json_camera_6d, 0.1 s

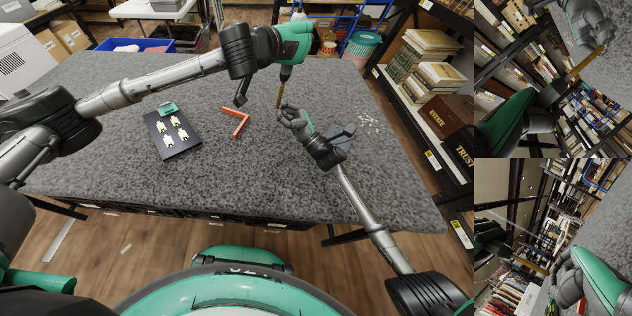R 118 -150 507, -95 -31 -8, 22 -83 51, 0, tips 18 40 107, 19 52 108, 7 45 63, -10 43 56, -22 42 51. L 124 -292 403, 11 -78 61, -98 -20 -8, 0, tips 34 -64 103, 20 -39 67, 5 -37 67, -9 -33 64, -21 -31 62. Base. Camera 508, -1 -55 -83
{"right": {"position": [0.118, -0.150, 0.507], "rotation": [0.224, -0.470, -0.854, 0.223, -0.828, 0.515], "gripper": 0.000, "thumb": [0.018, 0.040, 0.107], "index": [0.019, 0.052, 0.108], "middle": [0.007, 0.045, 0.063], "ring": [-0.010, 0.043, 0.056], "little": [-0.022, 0.042, 0.051]}, "left": {"position": [0.124, -0.292, 0.403], "rotation": [-0.178, 0.590, 0.787, -0.978, -0.195, -0.075], "gripper": 0.000, "thumb": [0.034, -0.064, 0.103], "index": [0.020, -0.039, 0.067], "middle": [0.005, -0.037, 0.067], "ring": [-0.009, -0.033, 0.064], "little": [-0.021, -0.031, 0.062]}, "base": [0.000, 0.000, 0.000]}

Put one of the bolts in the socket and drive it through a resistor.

{"right": {"position": [0.119, -0.149, 0.506], "rotation": [0.227, -0.476, -0.850, 0.197, -0.832, 0.518], "gripper": 0.000, "thumb": [0.019, 0.047, 0.103], "index": [0.019, 0.049, 0.107], "middle": [0.007, 0.045, 0.063], "ring": [-0.010, 0.043, 0.056], "little": [-0.022, 0.042, 0.050]}, "left": {"position": [0.124, -0.291, 0.402], "rotation": [-0.178, 0.593, 0.785, -0.978, -0.195, -0.075], "gripper": 0.000, "thumb": [0.034, -0.065, 0.102], "index": [0.020, -0.047, 0.057], "middle": [0.005, -0.044, 0.058], "ring": [-0.010, -0.040, 0.052], "little": [-0.022, -0.039, 0.048]}, "base": [0.000, 0.000, 0.000]}
